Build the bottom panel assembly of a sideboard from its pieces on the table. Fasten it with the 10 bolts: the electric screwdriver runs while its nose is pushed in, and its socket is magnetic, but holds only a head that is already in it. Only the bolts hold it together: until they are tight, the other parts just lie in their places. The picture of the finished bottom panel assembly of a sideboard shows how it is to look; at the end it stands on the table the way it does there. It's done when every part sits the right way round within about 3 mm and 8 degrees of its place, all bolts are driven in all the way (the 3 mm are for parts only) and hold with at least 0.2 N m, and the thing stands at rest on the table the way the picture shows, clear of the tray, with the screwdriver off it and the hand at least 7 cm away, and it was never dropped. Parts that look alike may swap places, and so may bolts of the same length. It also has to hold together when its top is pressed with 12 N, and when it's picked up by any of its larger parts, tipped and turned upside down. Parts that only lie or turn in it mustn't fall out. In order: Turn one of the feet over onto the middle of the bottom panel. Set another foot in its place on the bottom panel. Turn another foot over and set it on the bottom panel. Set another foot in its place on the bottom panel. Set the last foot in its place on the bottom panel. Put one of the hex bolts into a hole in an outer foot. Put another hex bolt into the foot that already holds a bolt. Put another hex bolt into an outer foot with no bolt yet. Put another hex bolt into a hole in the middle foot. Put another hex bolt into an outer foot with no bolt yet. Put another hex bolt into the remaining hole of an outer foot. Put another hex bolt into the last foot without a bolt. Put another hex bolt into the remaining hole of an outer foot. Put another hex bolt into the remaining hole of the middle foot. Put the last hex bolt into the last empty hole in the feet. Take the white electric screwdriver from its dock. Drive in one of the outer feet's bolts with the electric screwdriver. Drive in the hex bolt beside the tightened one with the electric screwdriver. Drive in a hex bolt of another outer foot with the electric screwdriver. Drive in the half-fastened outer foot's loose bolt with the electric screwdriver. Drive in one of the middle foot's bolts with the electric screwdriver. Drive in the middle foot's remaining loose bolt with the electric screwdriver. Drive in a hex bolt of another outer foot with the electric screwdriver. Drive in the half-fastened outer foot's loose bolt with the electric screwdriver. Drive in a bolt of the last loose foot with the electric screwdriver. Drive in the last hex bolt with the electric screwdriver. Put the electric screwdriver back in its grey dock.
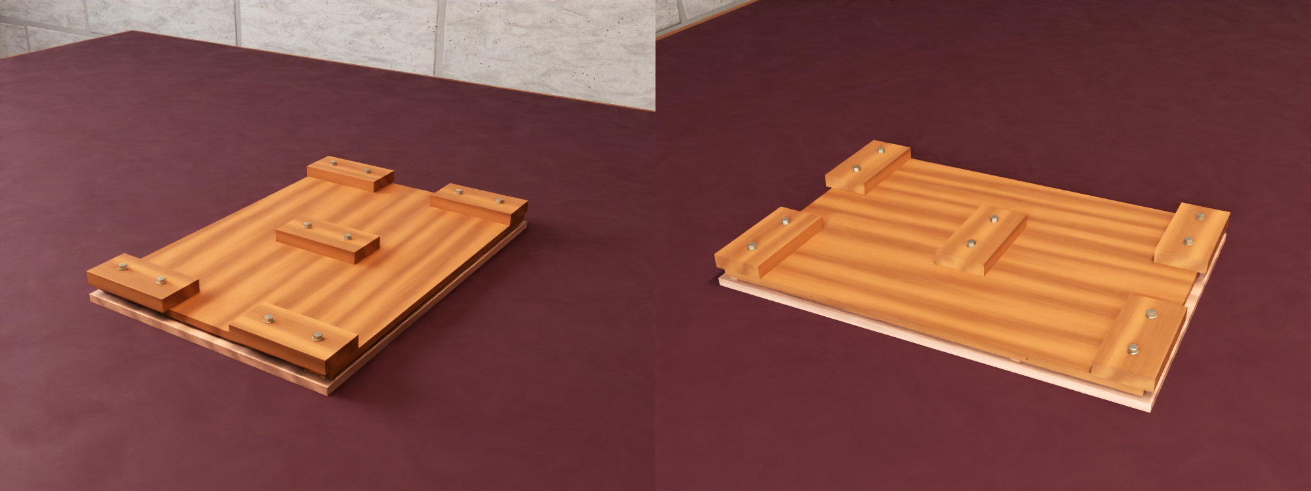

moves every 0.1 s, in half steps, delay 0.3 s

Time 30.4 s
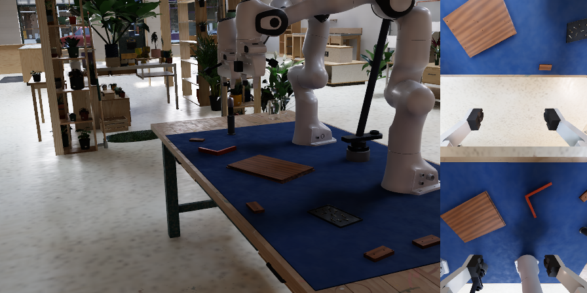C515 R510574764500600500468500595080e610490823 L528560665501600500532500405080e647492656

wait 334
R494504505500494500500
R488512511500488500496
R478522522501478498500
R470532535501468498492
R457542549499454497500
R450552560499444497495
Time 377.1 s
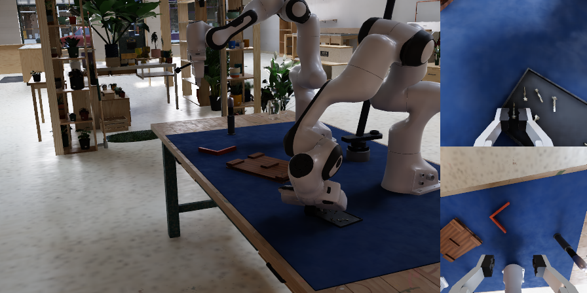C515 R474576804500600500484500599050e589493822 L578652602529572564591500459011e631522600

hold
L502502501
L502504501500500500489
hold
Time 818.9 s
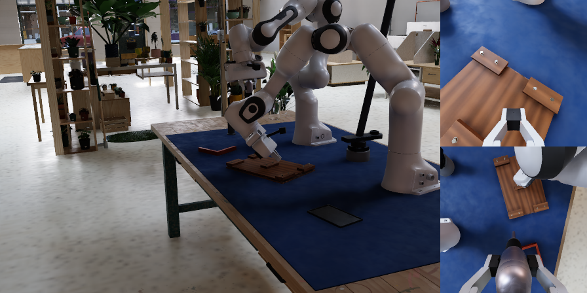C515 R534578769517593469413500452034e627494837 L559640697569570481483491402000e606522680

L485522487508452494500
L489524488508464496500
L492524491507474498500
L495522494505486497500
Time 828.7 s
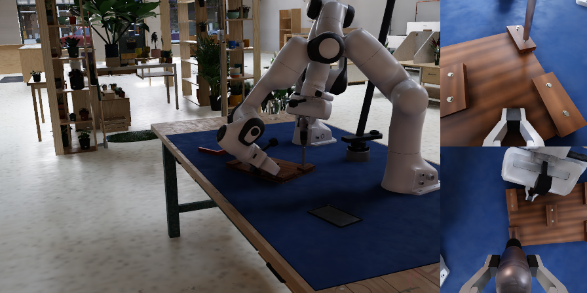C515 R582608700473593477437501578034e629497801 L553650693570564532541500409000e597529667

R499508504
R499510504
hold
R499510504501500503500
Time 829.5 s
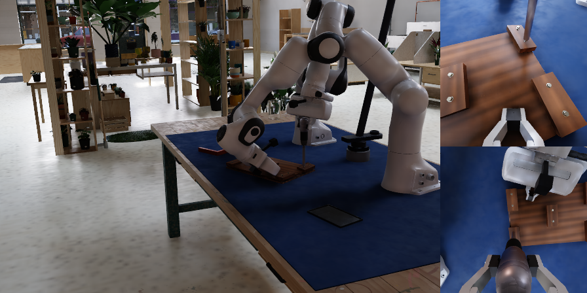C515 R583608700473593477437501578034e629497800 L553650693570564532541500409000e597529667

hold
R498510506
hold
hold
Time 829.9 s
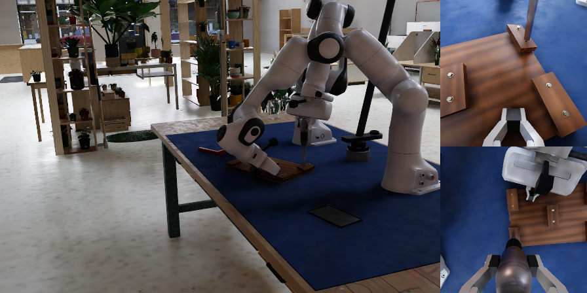C515 R583608700473593477437501578034e629497800 L553650693570564532541500409000e597529667

hold
hold
hold
hold
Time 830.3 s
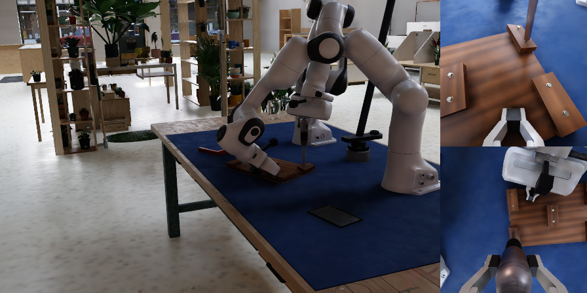C515 R583608700473593476437501578034e629497800 L553650693570564532541500409000e597529667

hold
hold
hold
hold
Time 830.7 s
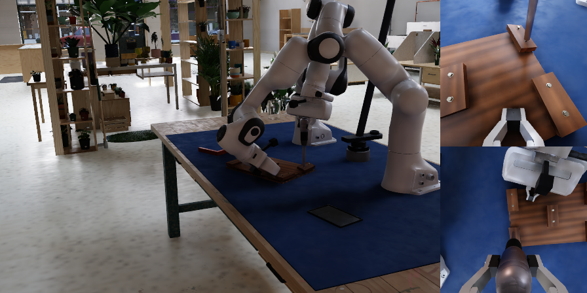C515 R583608700473593476437501578034e629497800 L553650693570564532541500409000e597529667

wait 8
R498508506
R498504506
R498498506
R499494504
R499488504
R499480502
R498474499
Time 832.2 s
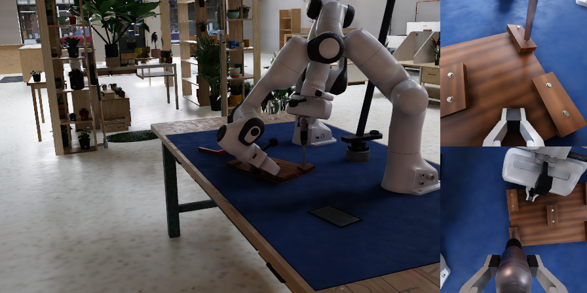C515 R583607700473593476437501578034e629497801 L553650693570564532541500409000e597529667

R498476499
R500480500
R500484500
R500490500
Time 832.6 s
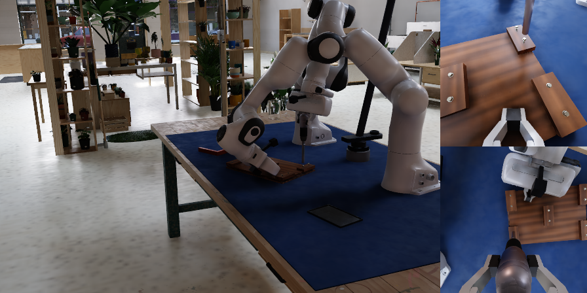C515 R582603700472593478437500578034e630497803 L553650693570564532541500409000e597529667

hold
hold
R500498500
hold
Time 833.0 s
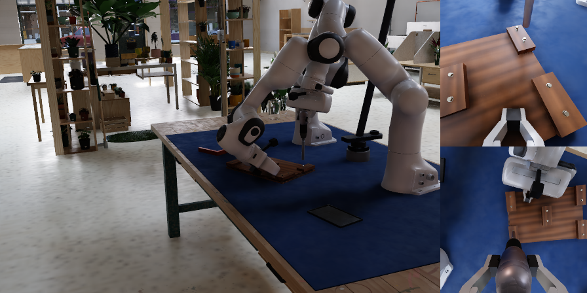C515 R582601700472593478437500578034e631496806 L553650693570564532541500409000e597529667

hold
hold
hold
hold
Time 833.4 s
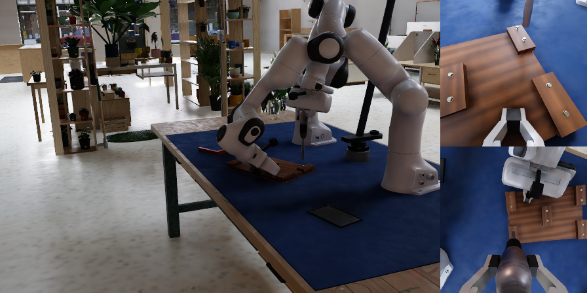C515 R582601700472593478437500578034e631496806 L553650693570564532541500409000e597529667

hold
hold
hold
hold
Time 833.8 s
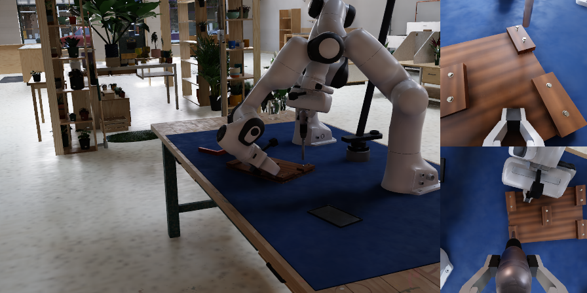C515 R582601700472593478437500578034e631496806 L553650693570564532541500409000e597529667

hold
hold
hold
hold
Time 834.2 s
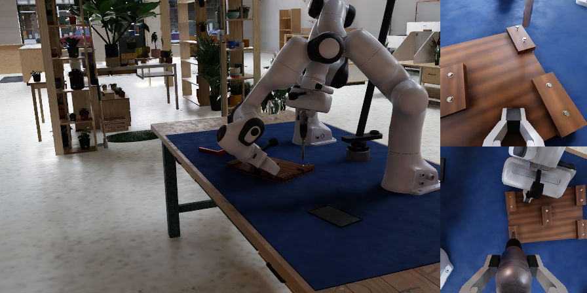C515 R582601700472593478437500578034e631496806 L553650693570564532541500409000e597529667

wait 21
R500502500
R502508501
R502516501
R500522500
R500522500
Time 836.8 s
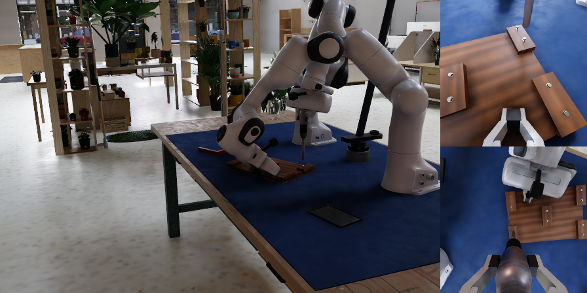C515 R582601700472593478437500578034e631496806 L553650693570564532541500409000e597529667

R500518500
R500512500
R500508500
R500506500
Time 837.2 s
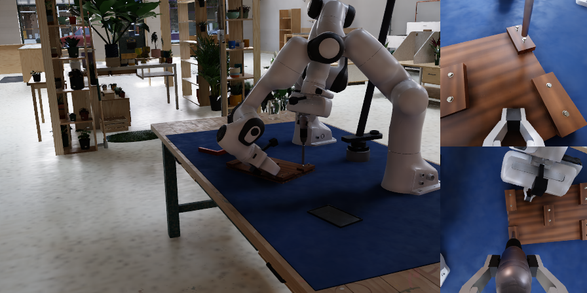C515 R582606700472593478437499578034e630497803 L553650693570564532541500409000e597529667

hold
R500506500
R499506502
R499506502
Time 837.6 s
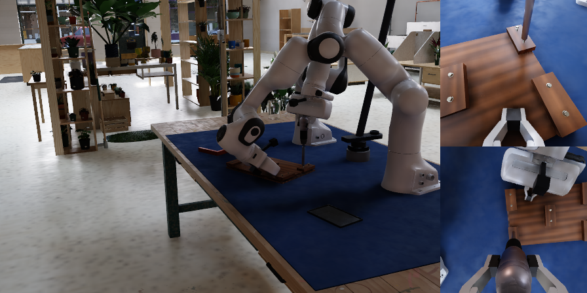C515 R582607700472593478437499578034e629497801 L553650693570564532541500409000e597529667

R499508502
hold
R500506500
R500506500
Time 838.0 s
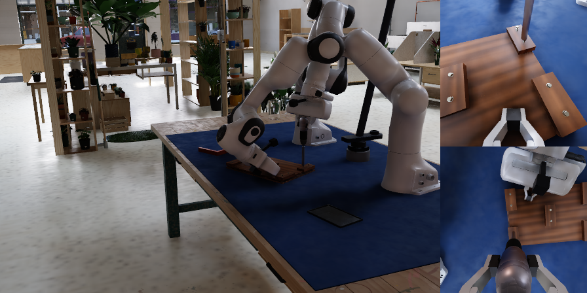C515 R582607700472593478437500578034e629497801 L553650693570564532541500409000e597529667

hold
R499508502
hold
R499508502
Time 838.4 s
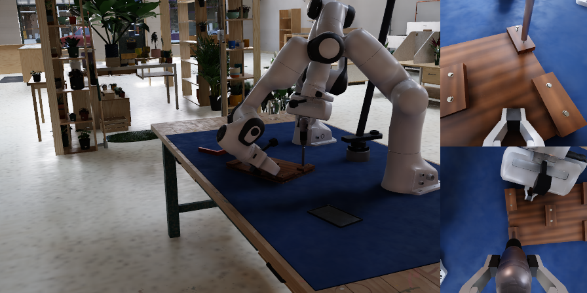C515 R582608700472593478437499578034e629497801 L553650693570564532541500409000e597529667

hold
hold
hold
hold
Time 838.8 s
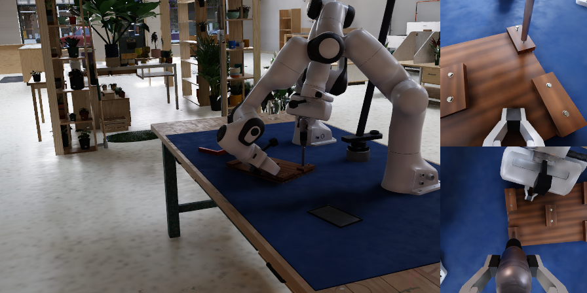C515 R582609700472593478437499578034e629497800 L553650693570564532541500409000e597529667

R499508502
hold
hold
hold
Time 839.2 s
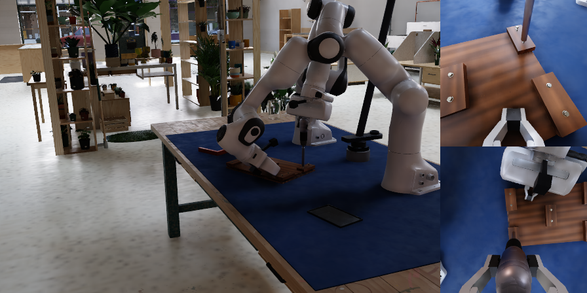C515 R582609700472593478437499578034e629497800 L553650693570564532541500409000e597529667

hold
hold
hold
hold
